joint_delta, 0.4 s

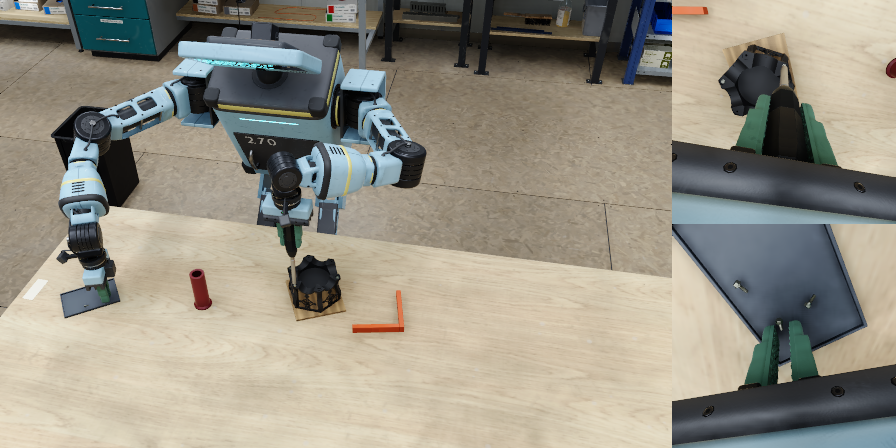R joints 123 40 -122 69 105 -63 -85, 605 -358 775, 0 0 -100, -94 -33 0, 12. L joints 124 33 -81 93 -85 102 -119, 534 162 999, -1 0 -100, 0 -100 0, 28. Torso joints 380. Base. Camera 1744 590 2098, -75 -19 -64, -23 97 -3

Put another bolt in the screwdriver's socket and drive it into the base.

R498499500500499502501488 L501498500498500502500472 B500500500
